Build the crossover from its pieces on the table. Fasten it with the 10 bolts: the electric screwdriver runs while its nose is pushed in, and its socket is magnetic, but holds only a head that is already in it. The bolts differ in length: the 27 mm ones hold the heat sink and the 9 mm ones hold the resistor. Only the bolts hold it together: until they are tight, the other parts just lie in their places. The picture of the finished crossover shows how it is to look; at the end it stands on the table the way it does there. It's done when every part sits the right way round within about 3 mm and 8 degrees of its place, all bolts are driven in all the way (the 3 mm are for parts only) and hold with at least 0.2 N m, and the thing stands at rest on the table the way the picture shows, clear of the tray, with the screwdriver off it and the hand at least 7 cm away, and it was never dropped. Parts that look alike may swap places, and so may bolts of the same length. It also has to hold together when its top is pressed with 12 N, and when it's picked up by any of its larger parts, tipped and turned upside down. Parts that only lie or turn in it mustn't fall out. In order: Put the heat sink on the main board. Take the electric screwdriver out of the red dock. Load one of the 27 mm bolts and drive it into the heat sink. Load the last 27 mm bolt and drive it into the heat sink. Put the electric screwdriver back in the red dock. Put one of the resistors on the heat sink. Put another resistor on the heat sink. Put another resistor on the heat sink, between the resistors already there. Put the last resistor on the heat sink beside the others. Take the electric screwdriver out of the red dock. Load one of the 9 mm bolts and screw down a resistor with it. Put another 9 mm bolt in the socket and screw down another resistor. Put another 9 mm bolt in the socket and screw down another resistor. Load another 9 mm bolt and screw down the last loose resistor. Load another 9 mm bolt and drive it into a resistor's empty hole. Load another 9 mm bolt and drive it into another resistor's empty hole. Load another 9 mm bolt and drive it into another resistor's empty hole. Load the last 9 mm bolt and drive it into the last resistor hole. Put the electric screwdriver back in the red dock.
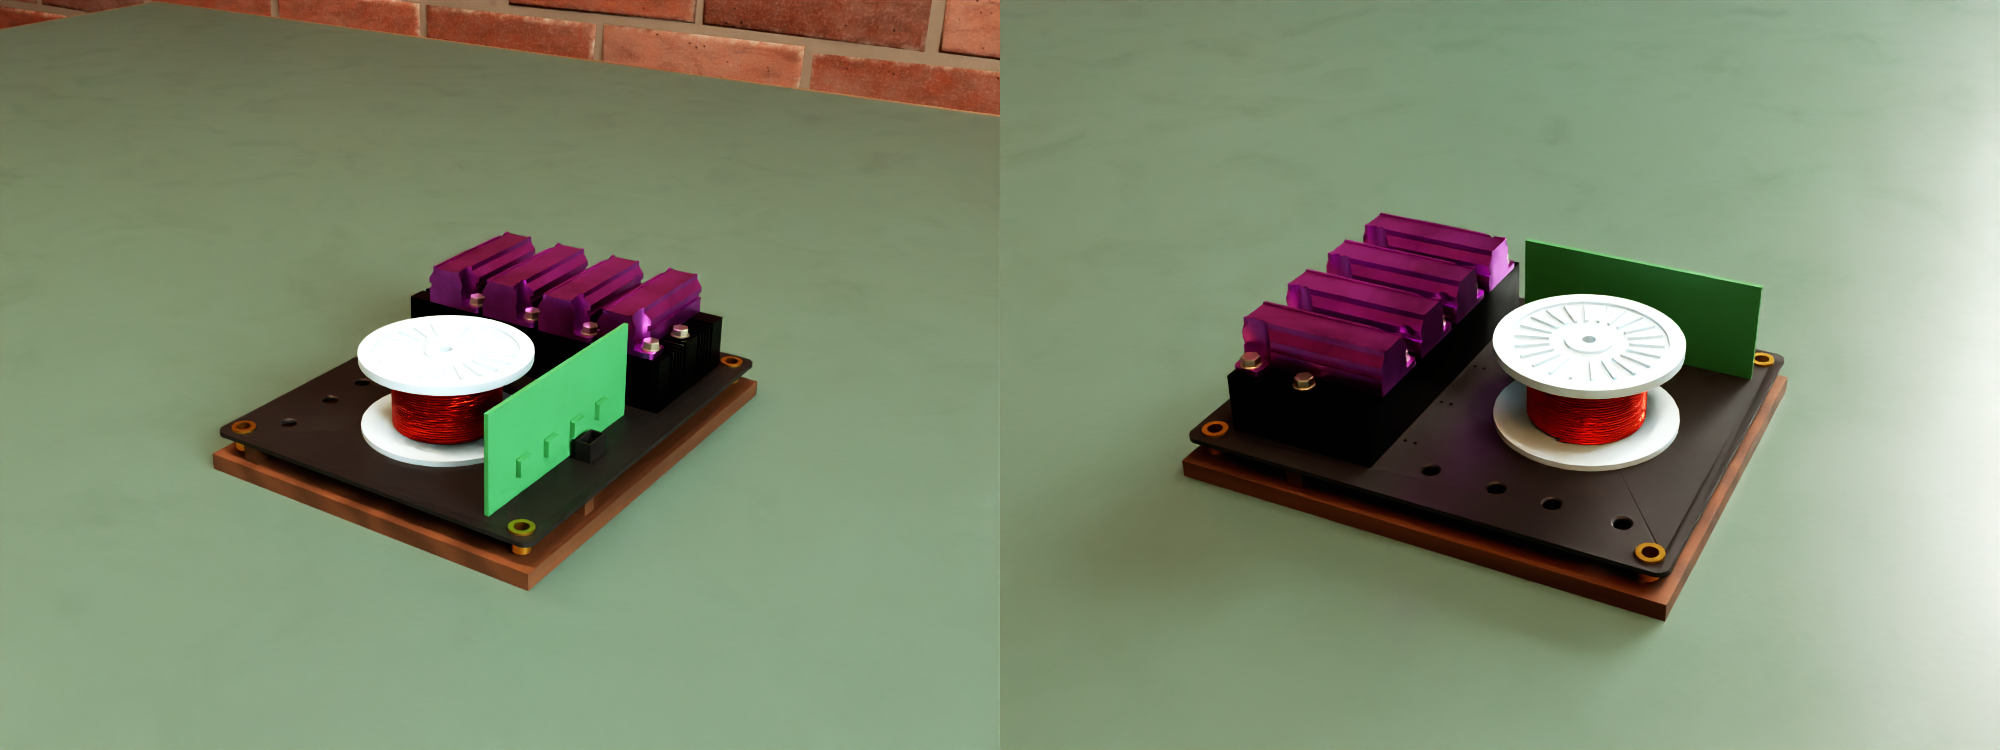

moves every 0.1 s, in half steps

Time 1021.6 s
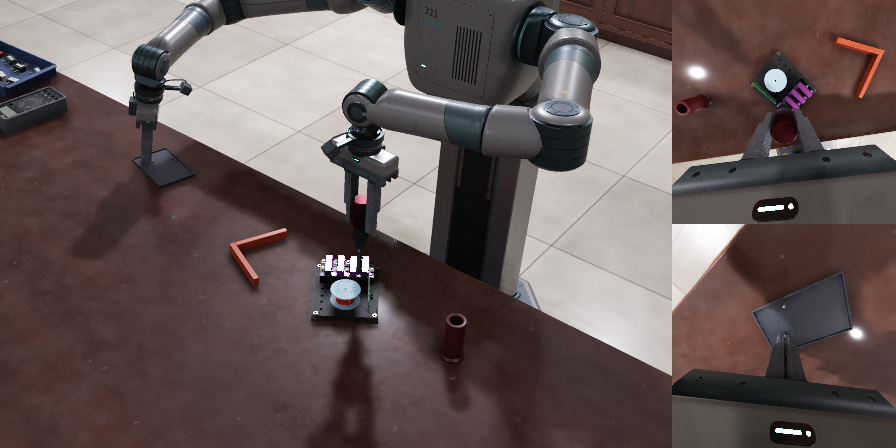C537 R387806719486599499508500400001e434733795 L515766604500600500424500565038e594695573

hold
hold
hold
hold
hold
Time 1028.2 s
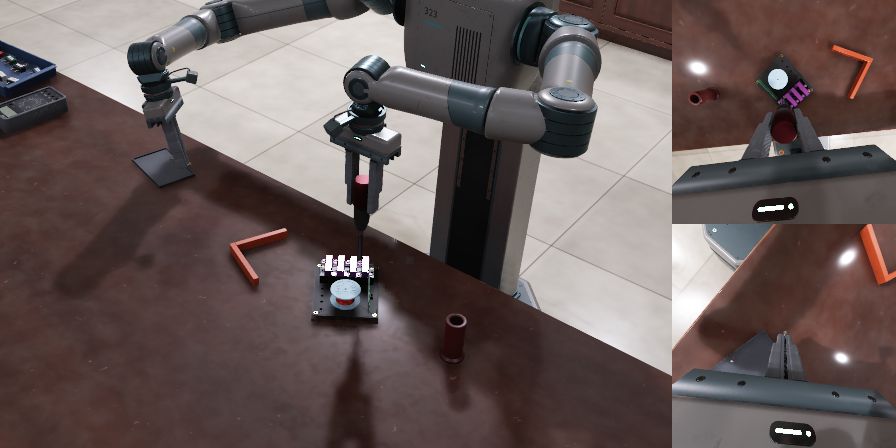C537 R417794694527595484484489402001e432741781 L515755604500600499421500561038e595688573

R598486415485520457500
R598484415485522457500
R598484415487522458500
R598486415487522458500e522556462
R598484415487520458500
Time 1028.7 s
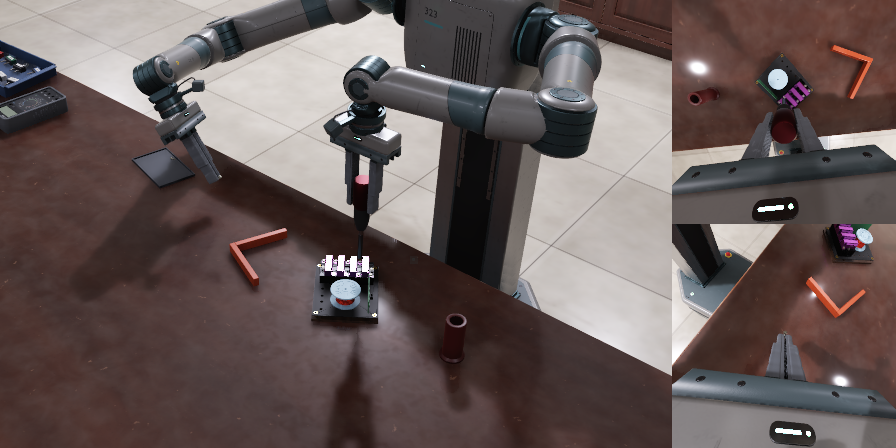C537 R437791675551580469464487407001e434750774 L515755604500600499421500561038e595688573

R597484417487520458500
R596482414485520457500
R595484413485522457500
R593482412485522457500
R589482415486522460500
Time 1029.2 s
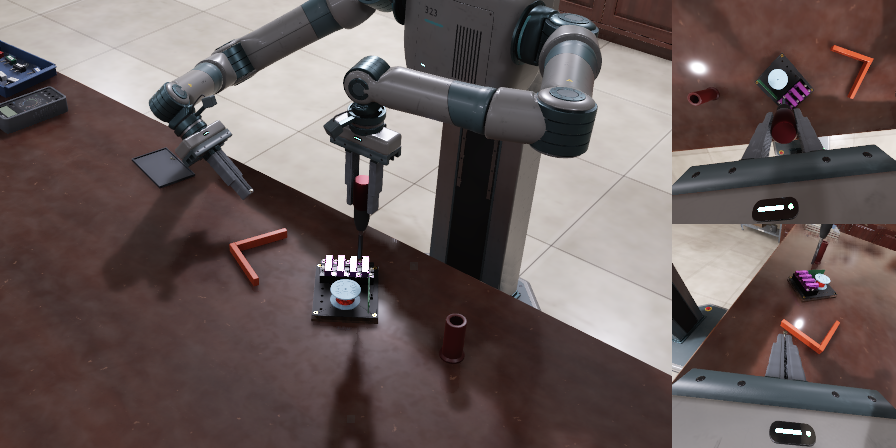C537 R457788657567558453447493415001e441763767 L515755604500600499421500561038e595688573

R580480423487520463500e545564465
R567482434490516469500
R550486452492512477500
R536490470494508485500
R520494484
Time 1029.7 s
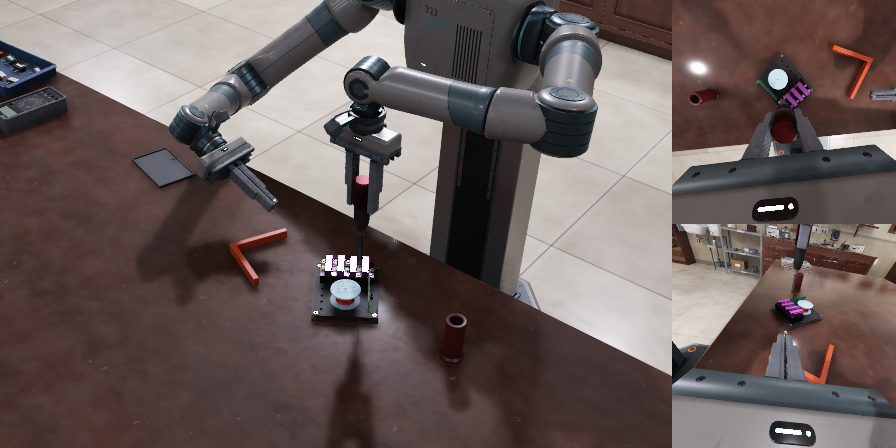C537 R471785644572539442437500422001e448773762 L515755603500600499421500561038e595688573

R510496494497502496500
hold
hold
hold
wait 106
L500496504
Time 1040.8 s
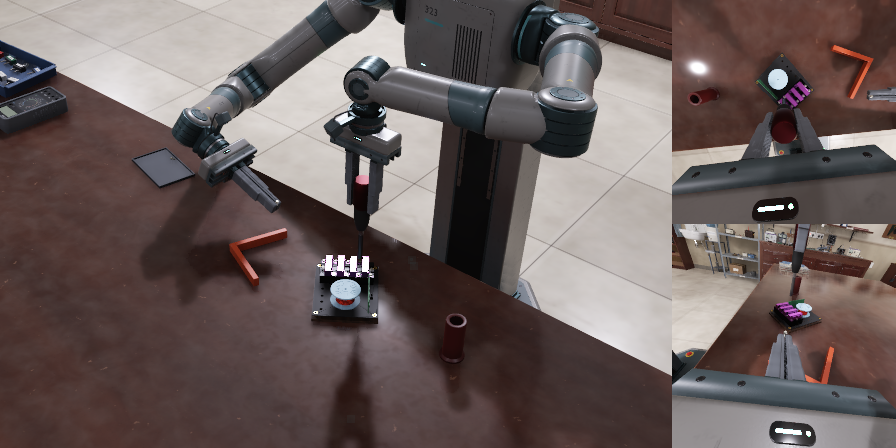C537 R472785643572537441437500423001e449774762 L515755604500600499421500561038e595688573

L490492513
L476488526
L459482544
L441478561500498500500
L425476577
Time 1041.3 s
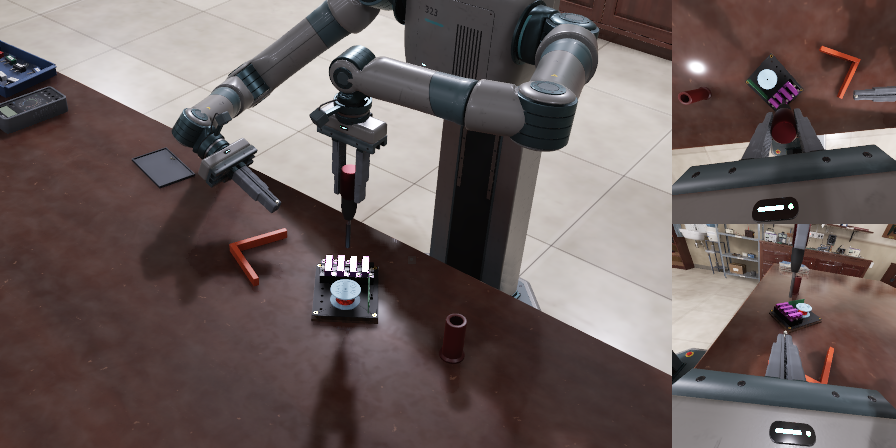C537 R472785643572537441437500423001e449774762 L507752611500600500420501561038e587687576

L417472586
L416470593
L416466593501498503500
L415468594
L414472592
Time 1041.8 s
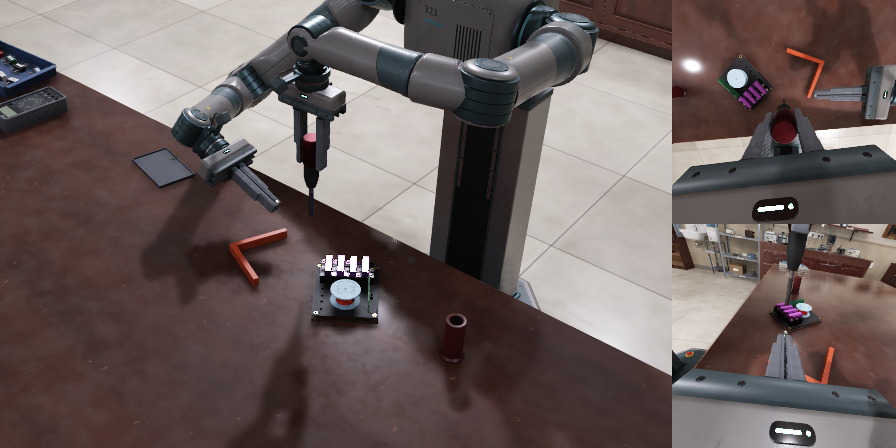C537 R472785643572537441437500422001e449774762 L488747630500600500420500560038e565683587

L418478589
L426484578
L442492559
L461498537
L479504520
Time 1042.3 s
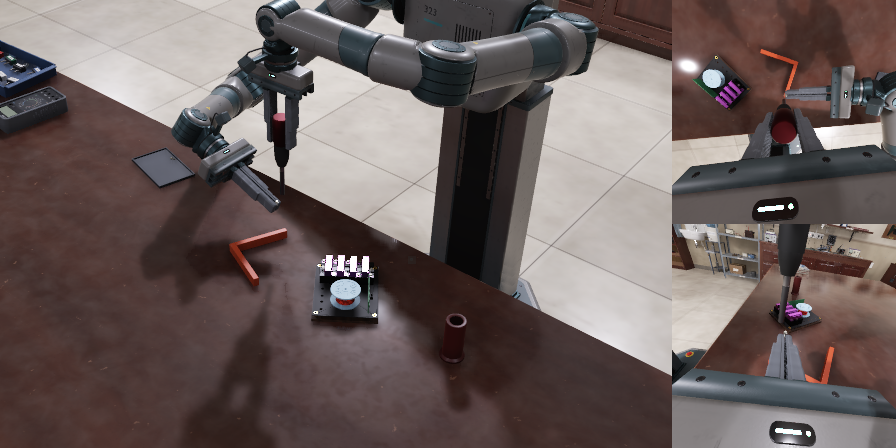C537 R472785643572537441437500423001e449774762 L474745644500600500420500560038e548681600

L492506507
hold
L502500501500498500500
hold
hold
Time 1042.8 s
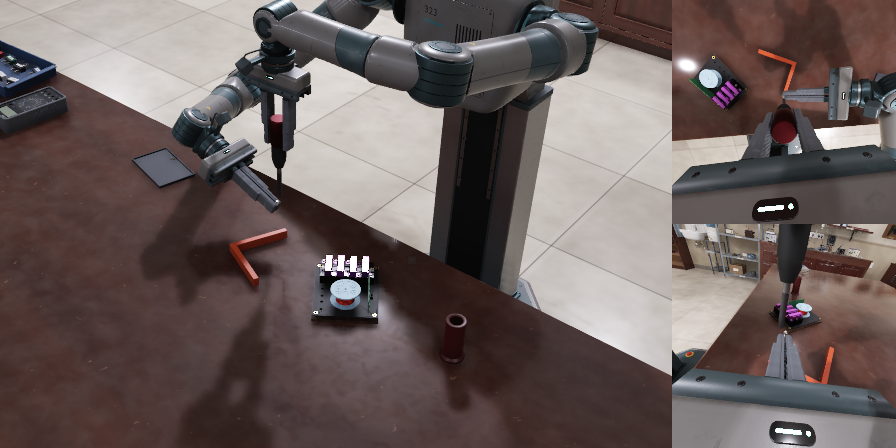C537 R472785643572537441437500422001e449774762 L473746645500600500419500559038e547682601

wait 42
R503496502
R505494503500502500500
R508492507500504500500
R508490509500506500500
R509488512500508500500
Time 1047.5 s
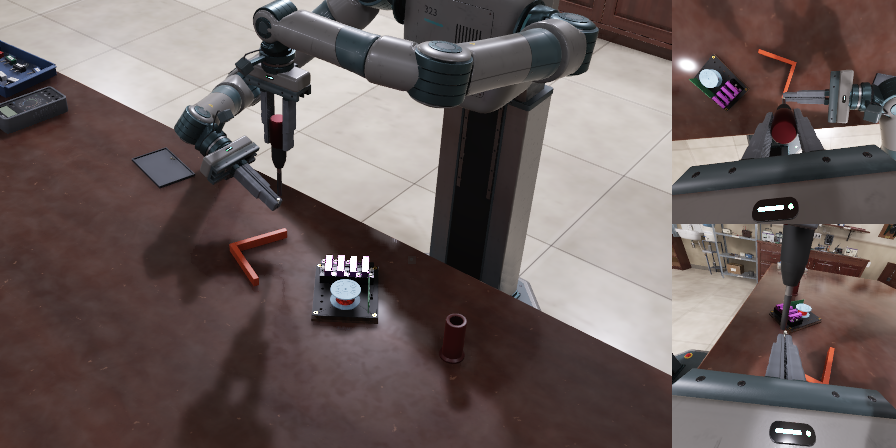C537 R472784644570537440435500424001e449774764 L473746645500600500419500559038e547682601

R508488509
R505488507500504500500
R504490505
R503490502
R504490500
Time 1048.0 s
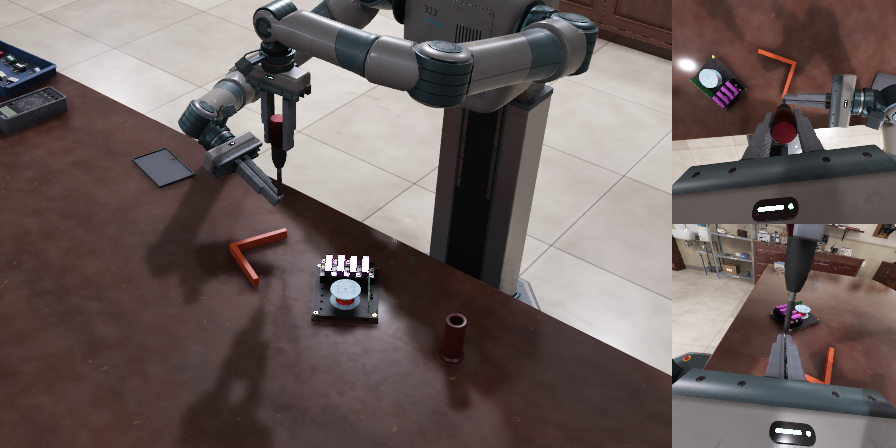C537 R473782645569537438433500426001e449773767 L473746645500600500419500559038e547682601

R504490500
R503492502
hold
R503496502
R502500501 L503498499
hold
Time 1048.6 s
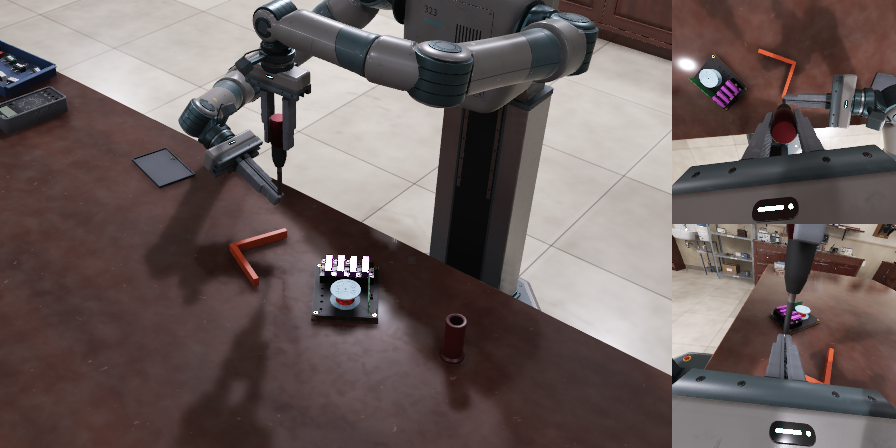C537 R473781645569537438433500426001e449773767 L473746645500600500419500559038e547682601

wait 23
R504498500
R504500500
hold
hold
hold
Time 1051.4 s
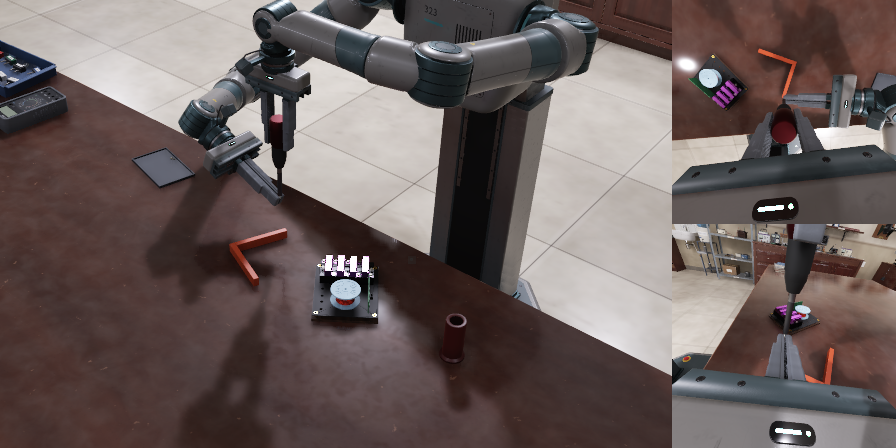C537 R473782645569537438433500426001e449773767 L473746645500600500419500559038e547682601

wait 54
R503500502500500500516
hold
hold
hold
hold
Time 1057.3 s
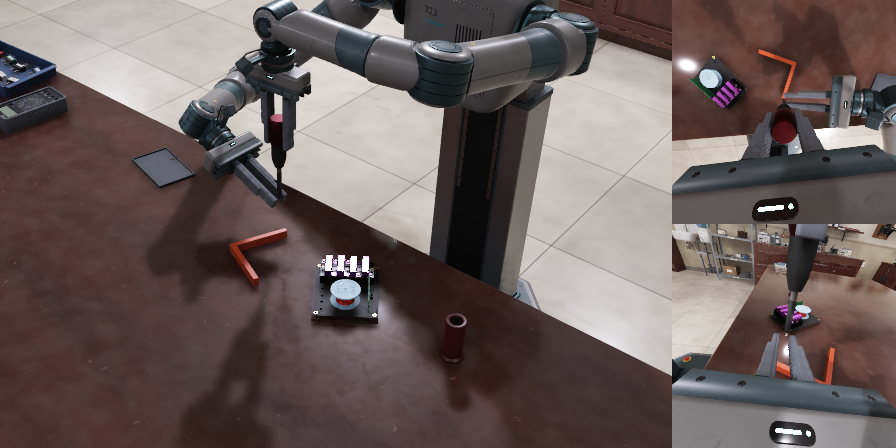C537 R473782645569537438433500426017e449773768 L473746645500600500419500559038e547682601

hold
R499496502 L505496498
R494496506 L509494496
R485498514501498503500 L517492487
R475500527502496505500 L528492475
R463504541502494513500 L541498459
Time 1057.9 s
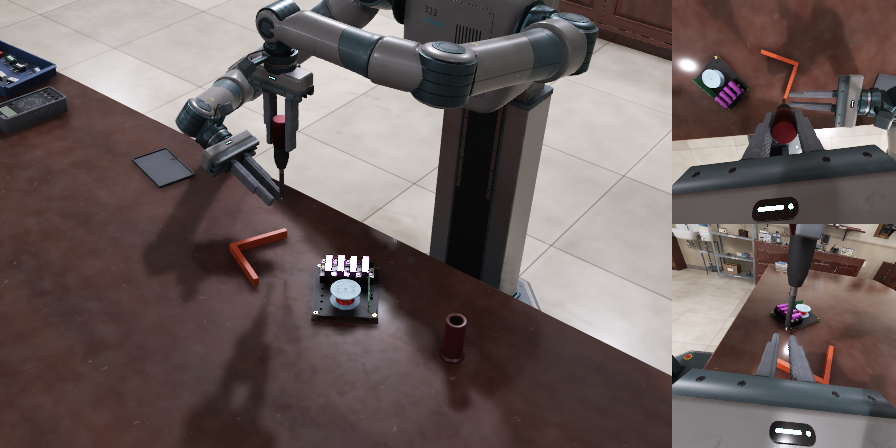C537 R471782647569538439434500425017e448772769 L475746643500600500419500559038e549681599

R454506552504488518500 L555504444e554502453
R450508561504482525500 L565512429
R445510565505478532500e471458511 L572516417
R443512569506476538500 L577520412
R440512570506474538500 L578522411
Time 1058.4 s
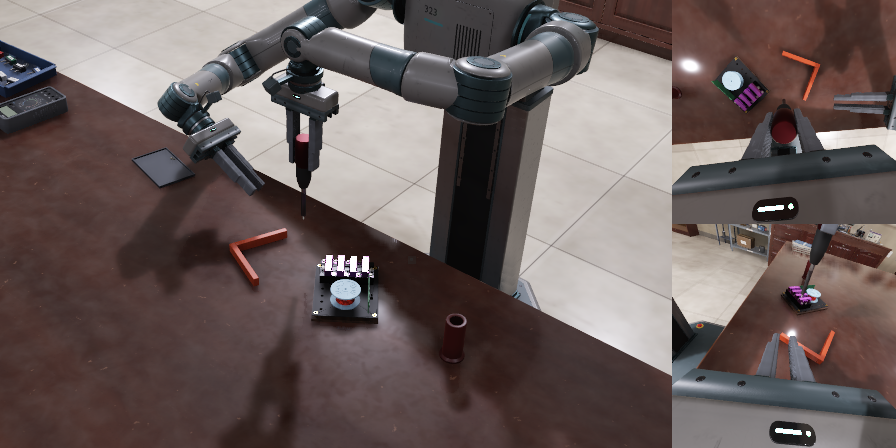C537 R459784660568552448444490418017e443764773 L488749628499600500419500559038e564683587

R441512572508474539500 L578522411
R441512572508472539500 L578522411
R441510572508474539500 L574524418
R440510570506474538500 L565526429
R440512570505474540500 L552526444
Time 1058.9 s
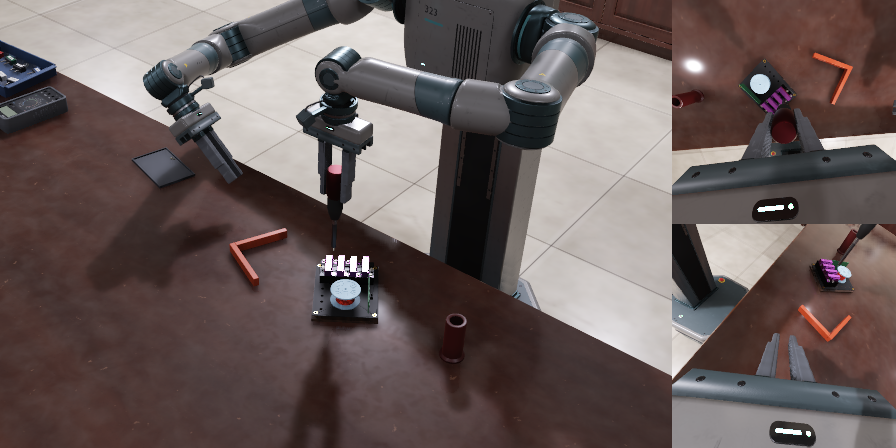C537 R446787675558572463466481408017e437753778 L504755609499600500419500559038e583688577

R438512569507472541500 L537524463
R438512569507472541500 L523520479
R438512569508474539500e491470520 L513516489
R440512570508474539500
R439510571508474539500 L504502497
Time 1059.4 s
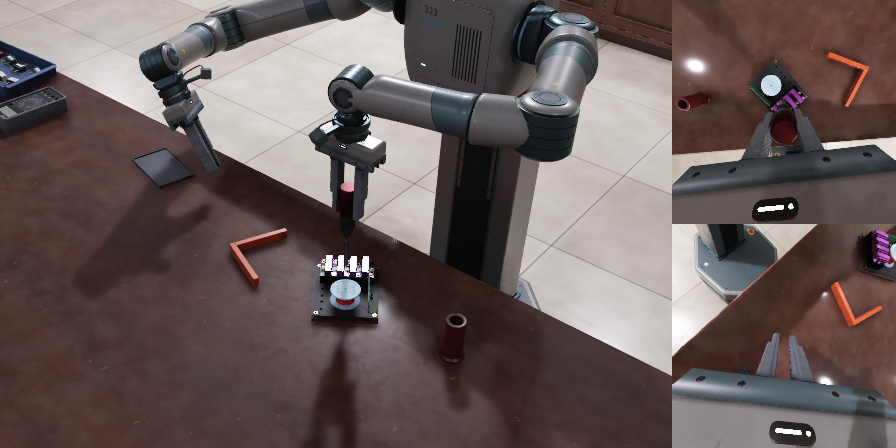C537 R432791690541588477490479403017e435745784 L508760604500600500419500559038e589691575

R438508569506474538500
R437508568506474538500
R437508568506474538500
R437506568507474541500
R435504567507474541500
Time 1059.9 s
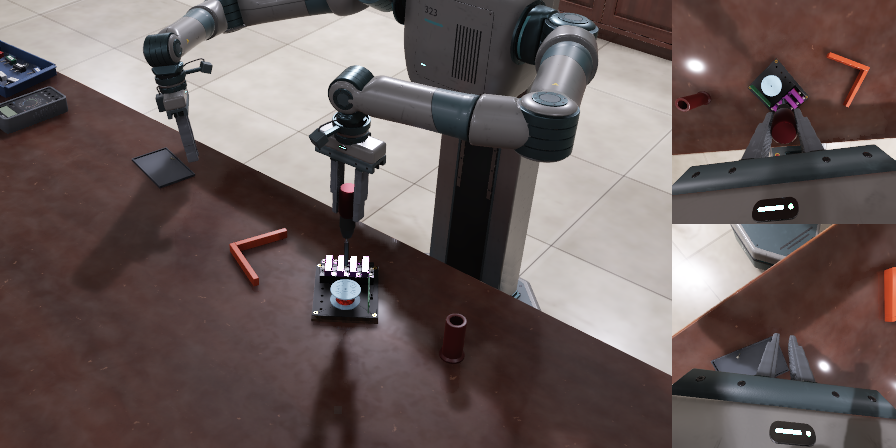C537 R418793704518598487515484402017e434736793 L508760604500600500419500559038e589691575

R435504567507474541500 L503496502
R437506563506474538500
R440508562506474538500
R446514555505478532500
R457520544504482525500
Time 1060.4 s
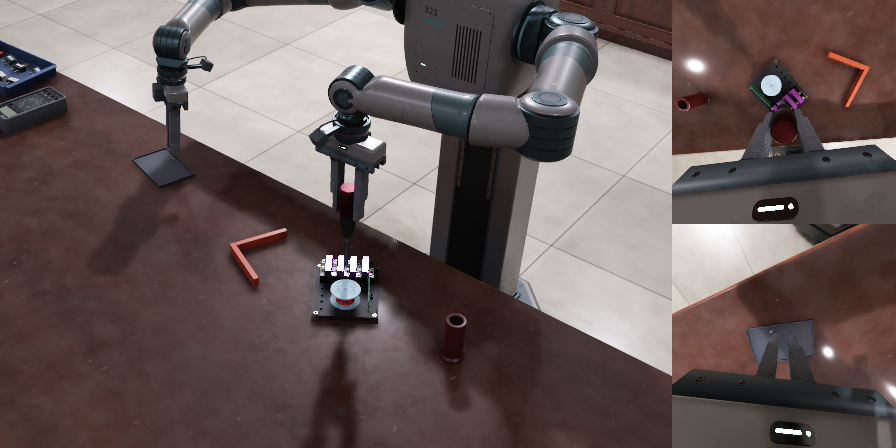C537 R404795717492599492536496407017e437726803 L508760604500600500419500559038e589691575

R472526530504488518500
R486532517
R495532509
R500524504
R502514501499500502500
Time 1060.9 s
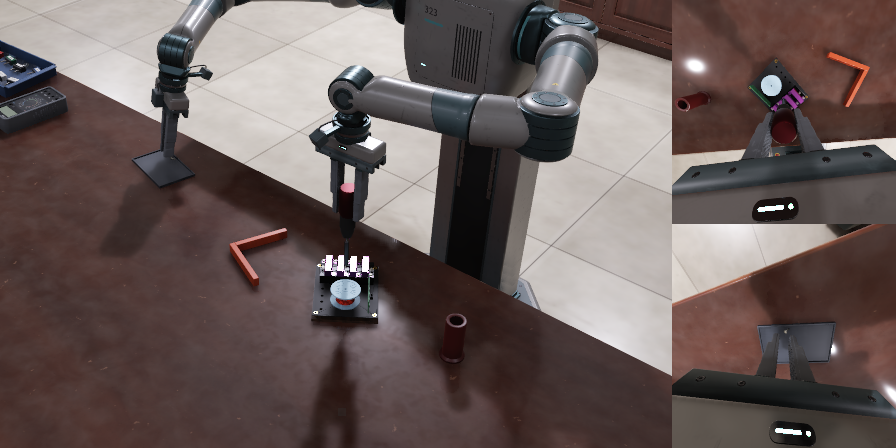C537 R400802721485599493541500409017e438725806 L508760604500600500419500559038e589691574

hold
R503500499
hold
hold
hold
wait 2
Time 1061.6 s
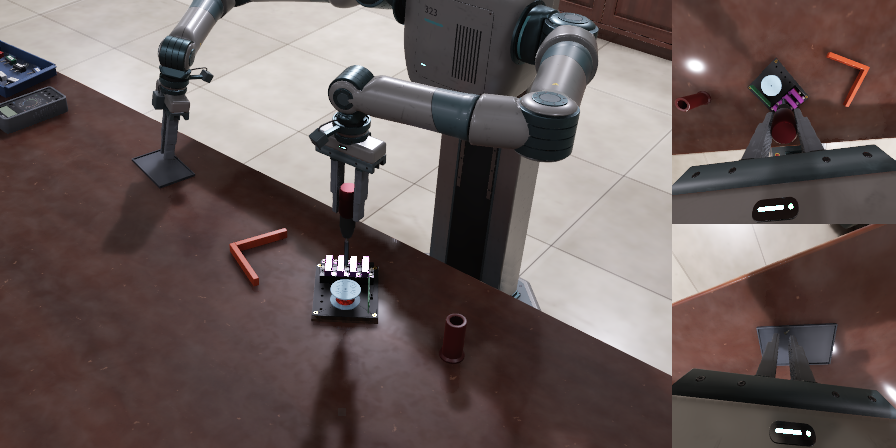C537 R400803721484598493541500409017e438725806 L508760604500600500419500559038e589691575

hold
hold
hold
hold
hold
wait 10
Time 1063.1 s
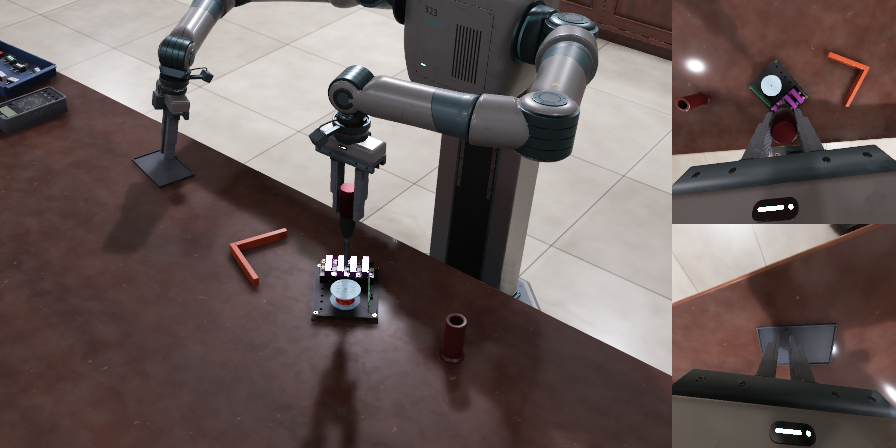C537 R400803721484598493541500409017e438725806 L508760604500600500419500559038e589691575

hold
hold
hold
hold
hold
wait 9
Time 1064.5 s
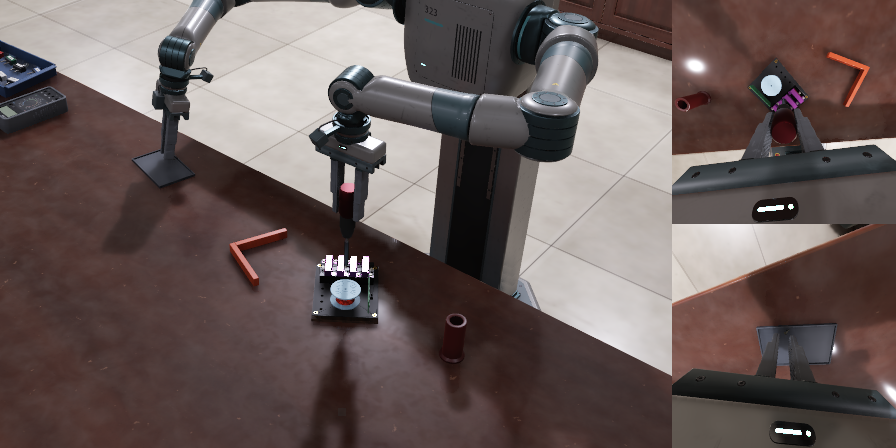C537 R400803721484598493541500409017e438725806 L508760604500600500419500559038e589691575

hold
hold
hold
hold
hold
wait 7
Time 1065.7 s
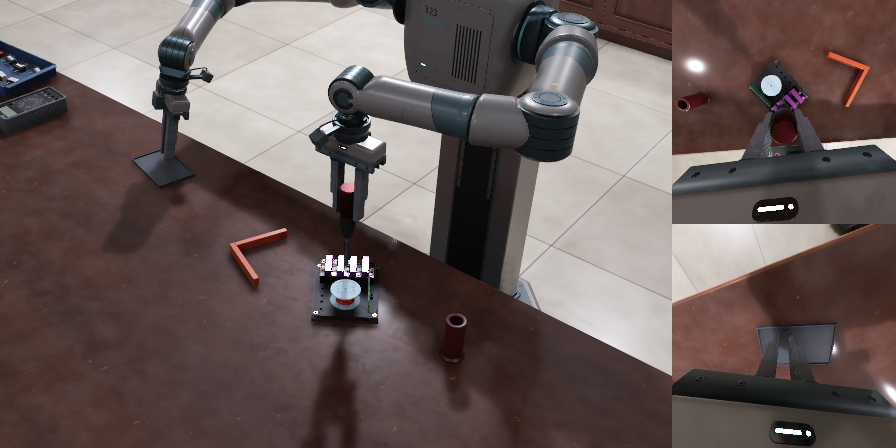C537 R400803721484598493541500409017e438725806 L508760604500600500419500559038e589691575

hold
hold
hold
hold
hold
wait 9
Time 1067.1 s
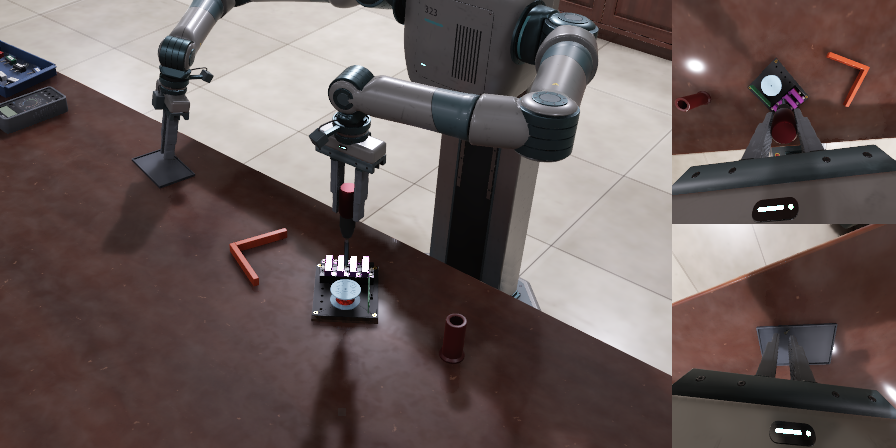C537 R400803721484598493541500409017e438725806 L508760604500600500419500559038e589691575

hold
hold
hold
hold
hold
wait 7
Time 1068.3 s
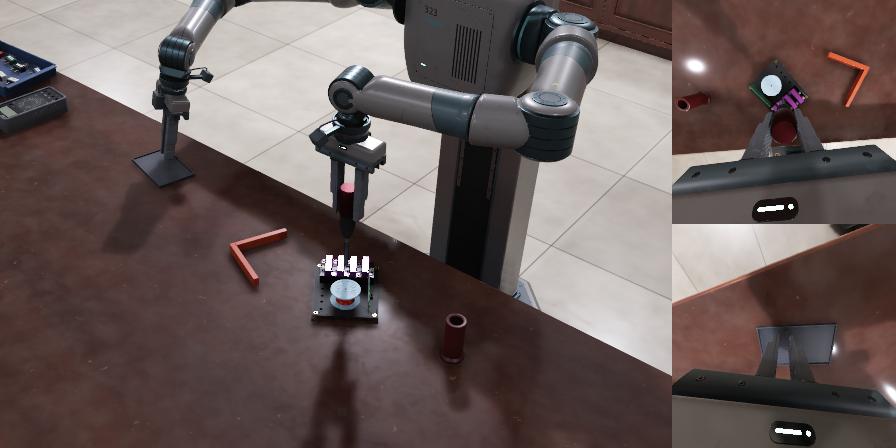C537 R400803721484598493541500409017e438725806 L508760604500600500419500559038e589691575

hold
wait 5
R503498502500500500496 L502500501
L504504500
L504510500
R503498499 L504514500
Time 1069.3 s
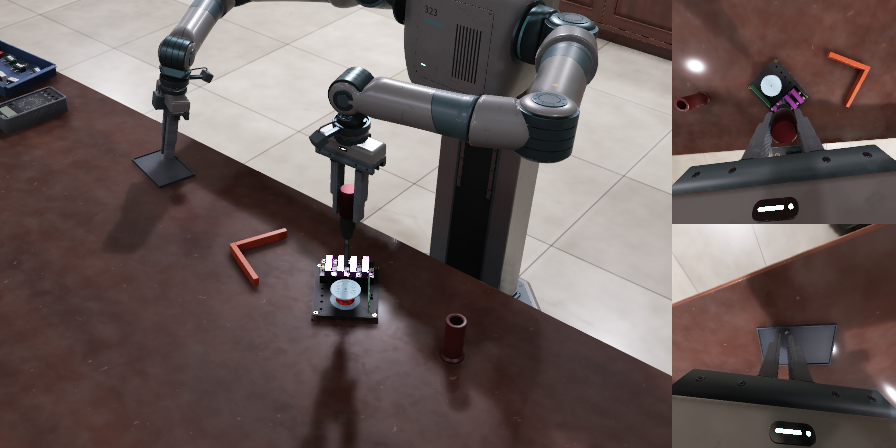C537 R400803722484598493541500409013e438725806 L509761604500600500419500559038e589692574

R503502499 L504514500
R503508499 L503510499
R504512500 L503506499
R504512500
R504508500 L503500502
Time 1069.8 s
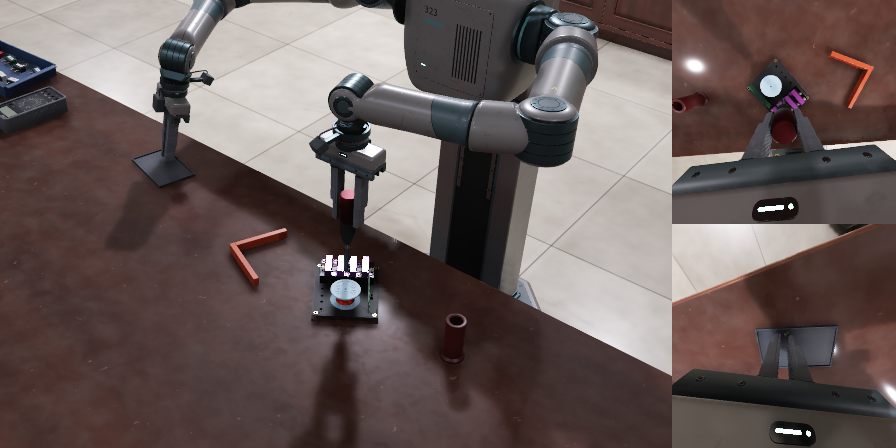C537 R400805721484598493541500409013e438726806 L509764604500600500419500559038e589694574

R504504500500498500500
hold
R503498502
hold
R503498502500500500493 L503498499
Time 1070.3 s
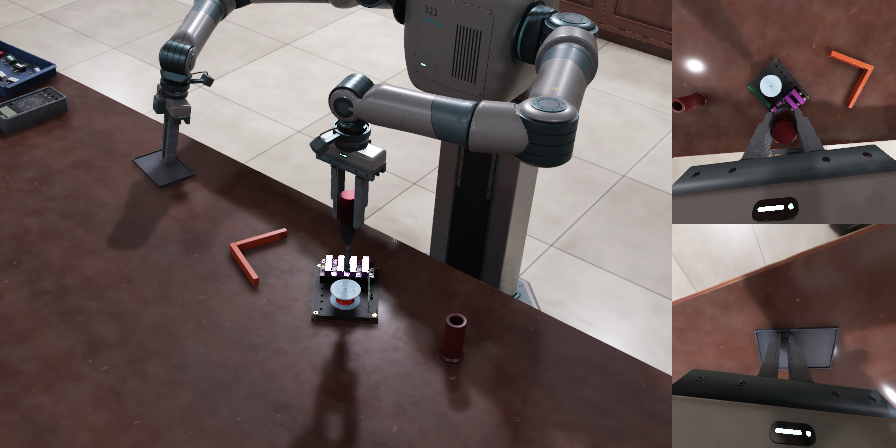C537 R400806721484598493542500409014e438726806 L509764604500600500419500559037e589694574

hold
hold
hold
hold
hold
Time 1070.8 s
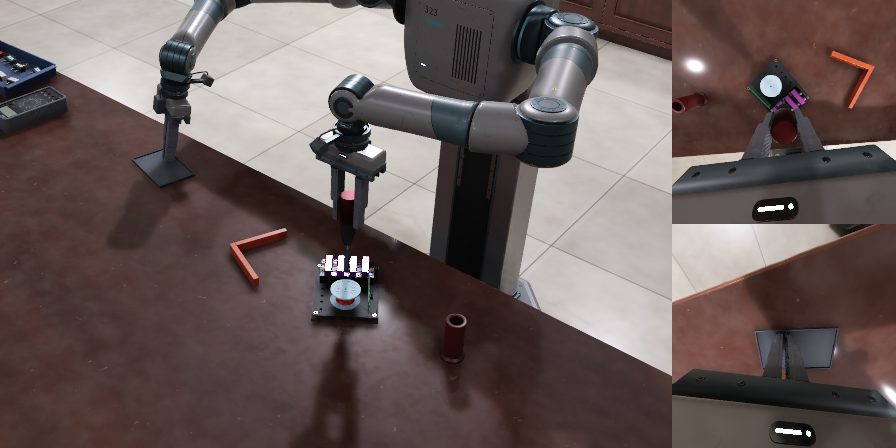C537 R400806721484598493542500409006e438726806 L509764604500600500419500559037e589694574

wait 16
R502492501 L503502502
R501486498 L504506500
R492482491 L504512500
R483484481 L504514500
R478492478 L503512502
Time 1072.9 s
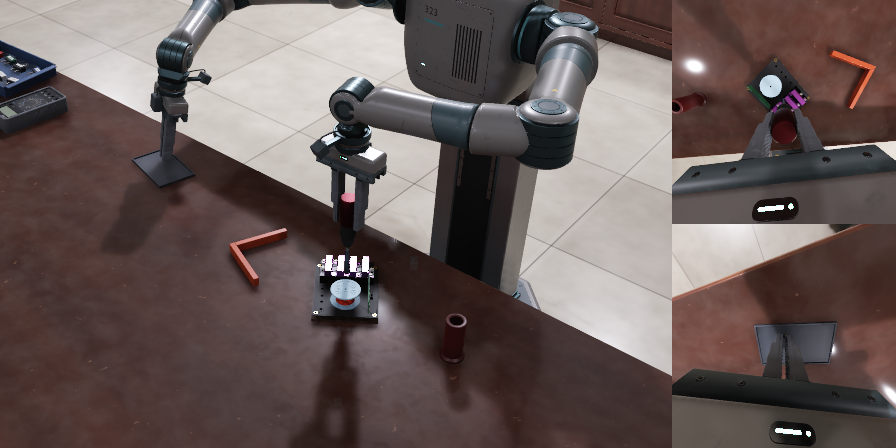C537 R399803719484599492542500409006e438727805 L509766604500600500419500559037e589695574

R480502479
R487508486
R494510494501502503500 L503508499
hold
R502502501500500500508
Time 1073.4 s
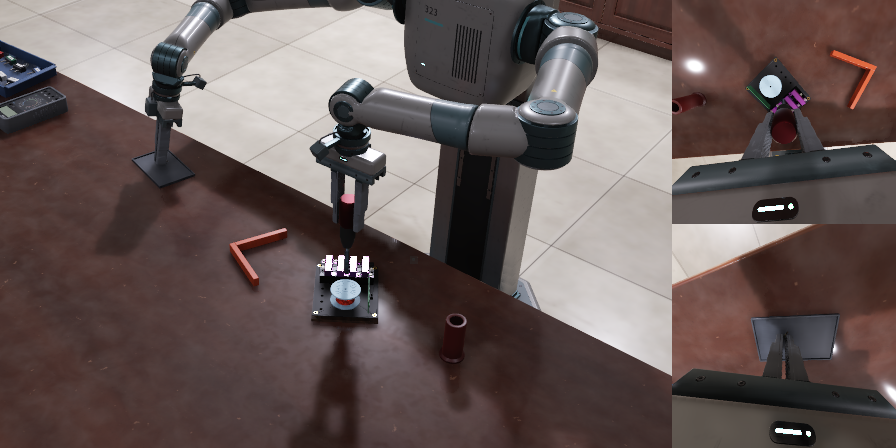C537 R396805717484598493542500409006e437731801 L509766604500600500419500559037e589695574

R503500499500500500500
hold
hold
R502496501
hold
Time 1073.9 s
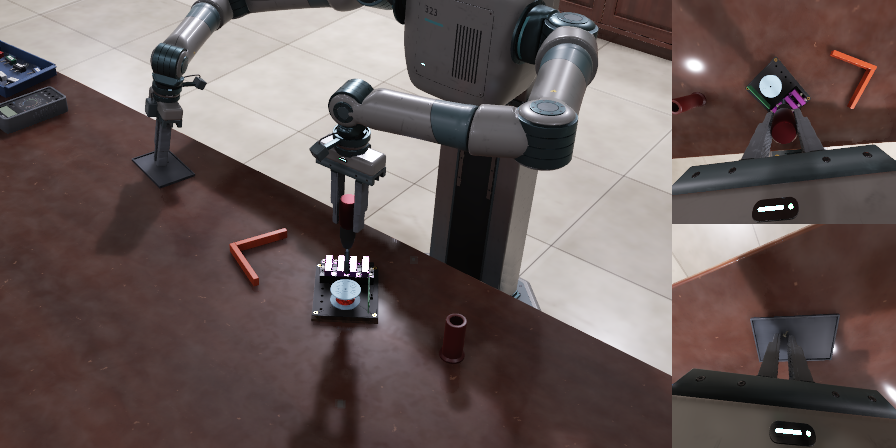C537 R396805717484598493542500409014e437731801 L509766604500600500419500559037e589695574

hold
R503492499
R503484499
R504480500501506494500
R510482503503512486504 L503506502
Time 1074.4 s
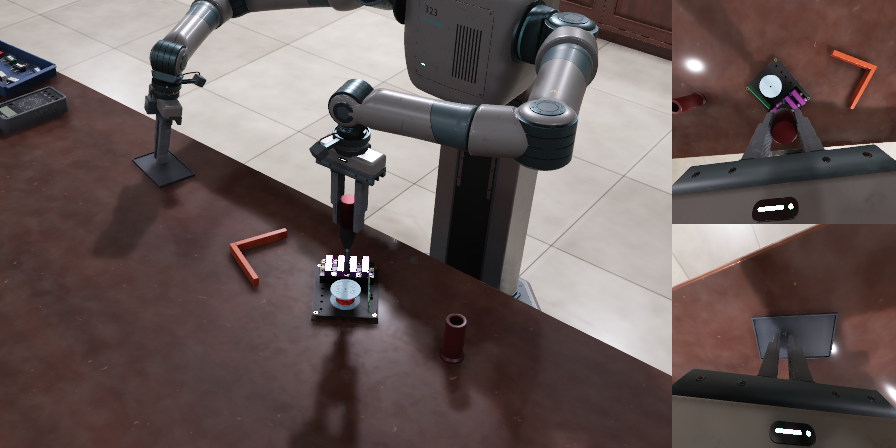C537 R396803718486599494540500408014e437731801 L509766604500600500419500559037e589695574

R516488504506520478500
R520492505509526473500 L502508501
R525496505510528469500
R526496503510528469500
R523496504509524473500
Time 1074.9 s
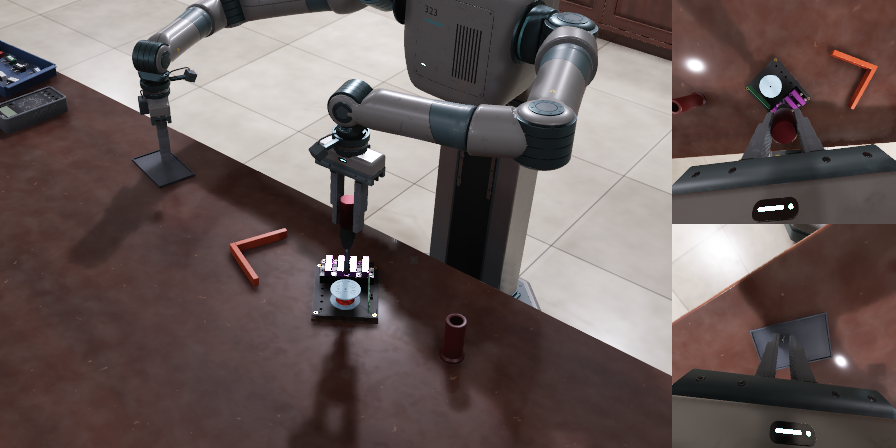C537 R400803718506600500522499402018e435735795 L509767604501600500419501559037e588695574

R519496504507520479500
R512496502505512487500
Le500500500
hold
R502498501
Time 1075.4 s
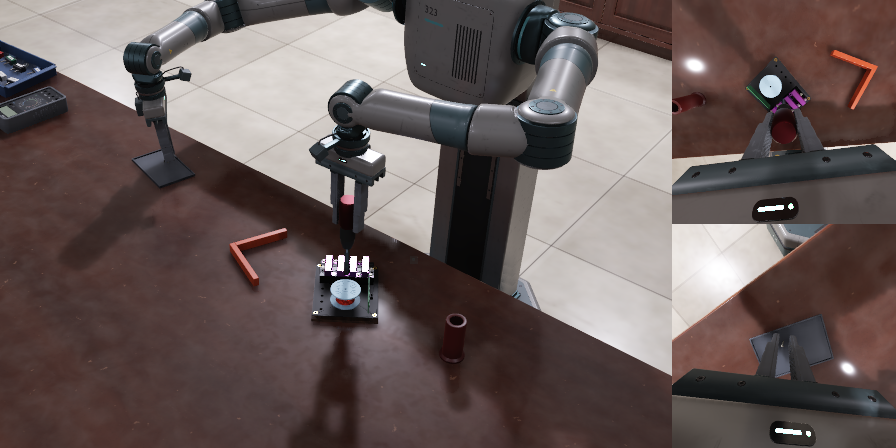C537 R402802719514599503515501401018e434737791 L509767604500600500419500559037e589695574

hold
L502508501
hold
hold
hold
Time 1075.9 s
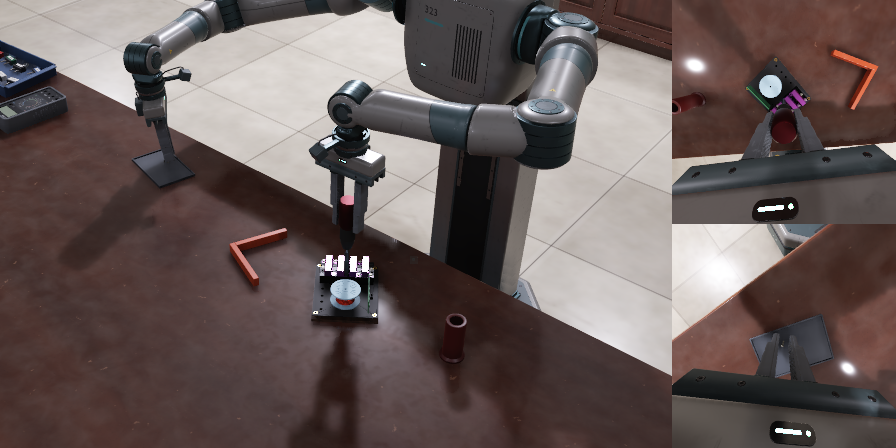C537 R402802719514599503515501401018e434737791 L509767604500600500419500559037e588695574

L504506500
hold
hold
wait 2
L502508501
hold
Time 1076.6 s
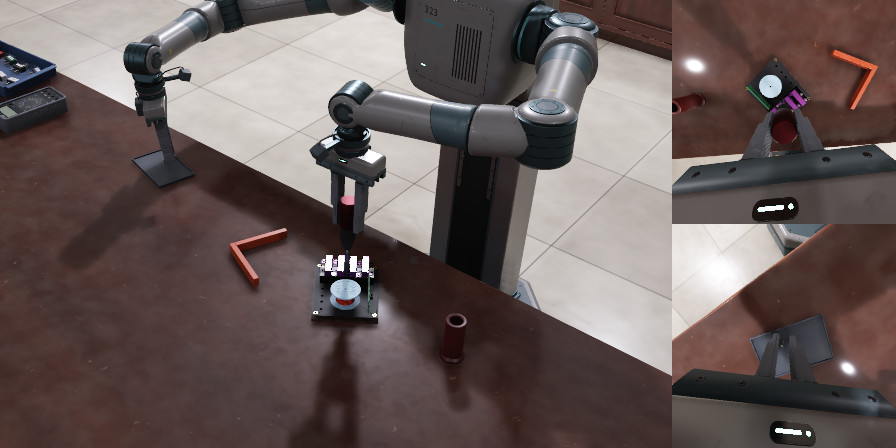C537 R402802719514599503515501401018e434737791 L509767604500600500419500559037e589695574

L503508502
hold
hold
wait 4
L503508499
hold
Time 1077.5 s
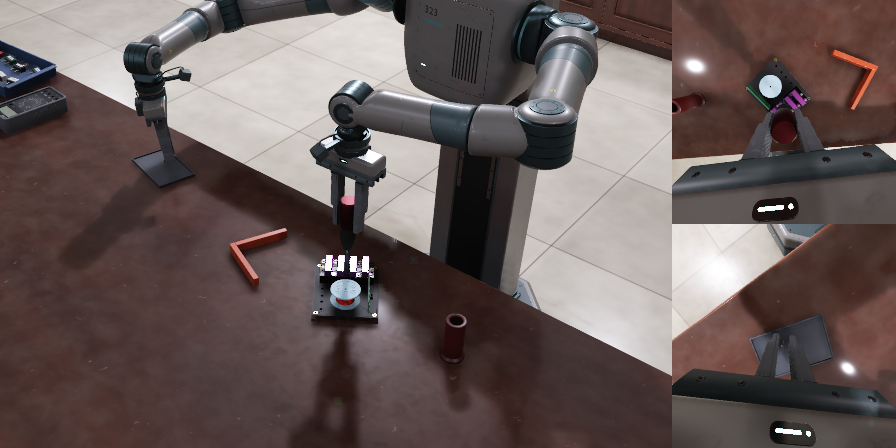C537 R402802719514599503515501401018e434737791 L509767604500600500419500559037e589695574

hold
hold
hold
hold
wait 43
R502498501500500500491
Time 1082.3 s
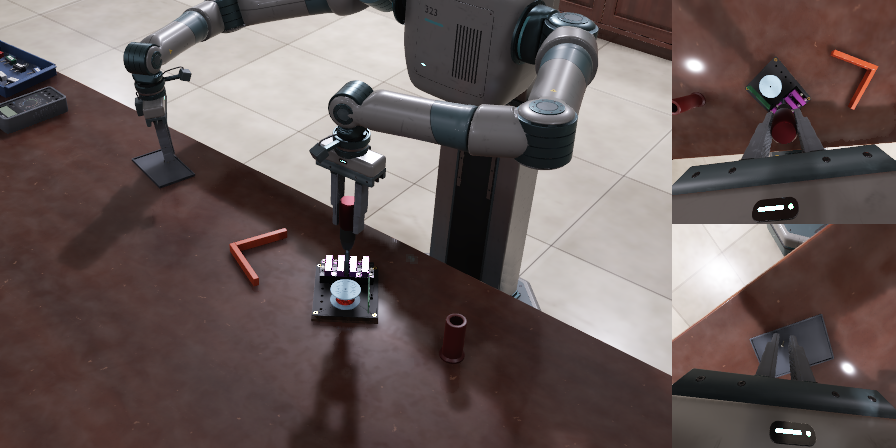C537 R402802719514599503515501401018e434737791 L509767604500600500419500559037e589695574

R502498501499504497500 L503508502500496500500
R503498499500508496500 L503508502500490500500
R505500498500514491500 L503486502500488500500
R506502497501518487500 L503454502
R507502499501520487500 L503432502
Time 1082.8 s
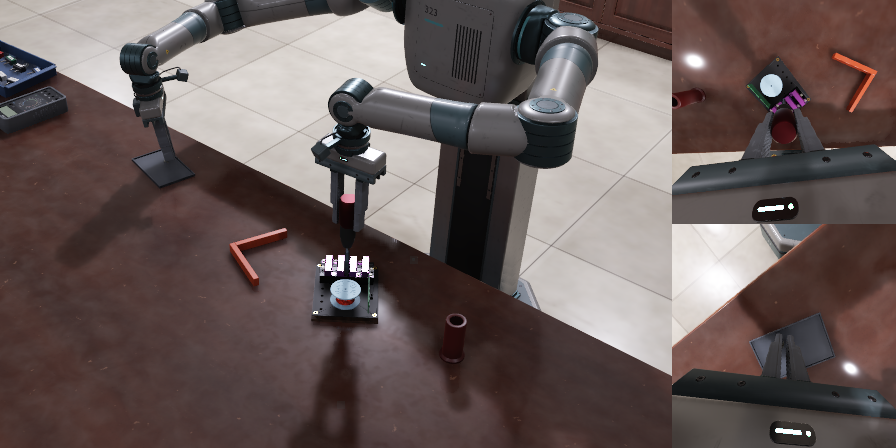C537 R402803719518598502509500400008e434738790 L509765604500600500416500554037e589694574

R507500499500516488500 L503424502
R506502501499510493500 L505444503
R504506500 L503468502
R502510501
R502512501
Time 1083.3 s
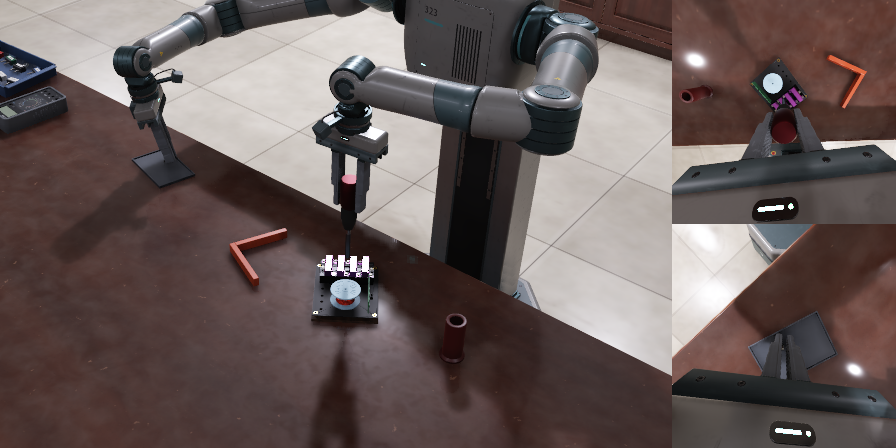C537 R403804719524597500501500400008e434739789 L509755604500600500416500554037e589688575

hold
hold
hold
R502498501500500500492
hold
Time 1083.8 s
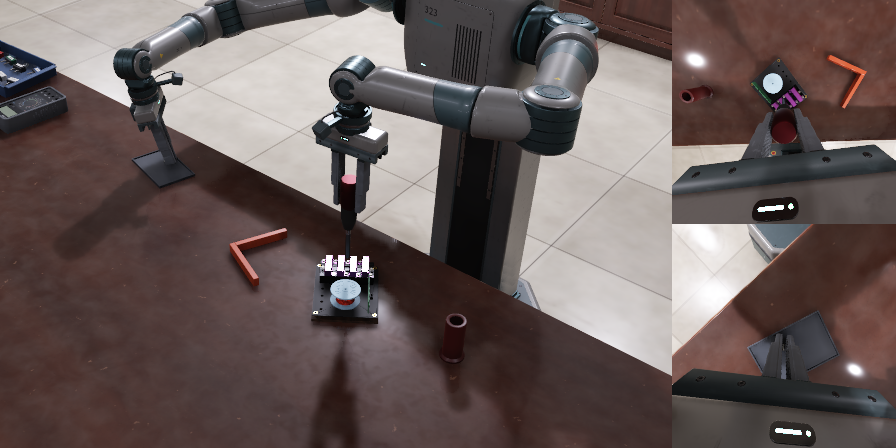C537 R403805719524597500501500400001e434739789 L509755604500600500416500554037e589688575

R503498499
hold
hold
hold
hold
hold
hold
hold
hold
hold
L503496499
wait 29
